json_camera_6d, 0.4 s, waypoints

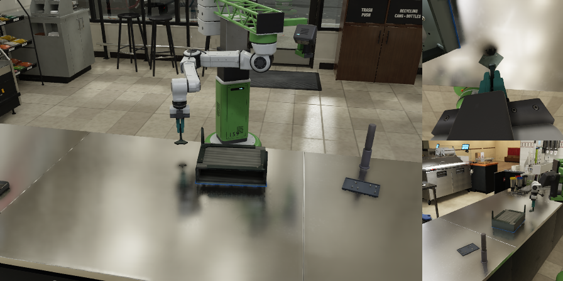R -151 -53 1951, 0 90 44, -100 2 -5, 9. Base. Camera 965, -1 -89 -45
{"arm": {"position": [-0.151, -0.053, 1.951], "rotation": [0.055, 0.443, -0.895, -0.998, 0.024, -0.049], "gripper": 0.009}, "base": [0.000, 0.000, 0.000]}

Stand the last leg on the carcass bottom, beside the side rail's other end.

{"arm": {"position": [-0.132, -0.057, 1.881], "rotation": [0.520, 0.377, -0.766, -0.854, 0.236, -0.464], "gripper": 0.000}, "base": [0.000, 0.000, 0.000]}
